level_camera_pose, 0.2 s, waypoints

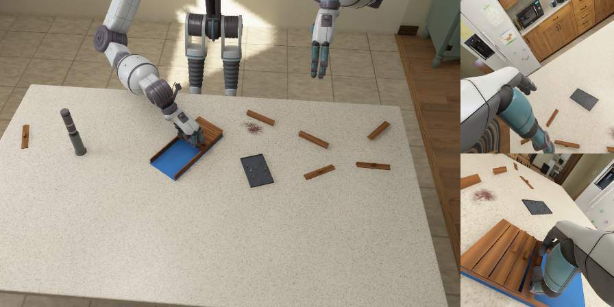R -153 1345 1160, 1 100 1, 78 -1 -62, 15, tips 24 33 133, 26 83 135, 9 55 93. L 300 936 1181, -1 100 0, 8 0 100, 119, tips 21 14 152, 30 -130 154, 6 -130 154. Base. Camera 1376, 1 77 63, 100 -1 0
R462836540501600501578499438015t500500500i500500500m500500500 L575734545499600500508500600119t500500500i500500500m500500500 B500500500

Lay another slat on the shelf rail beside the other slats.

R462836540501600501578499438009t500504500i501495500m500499500
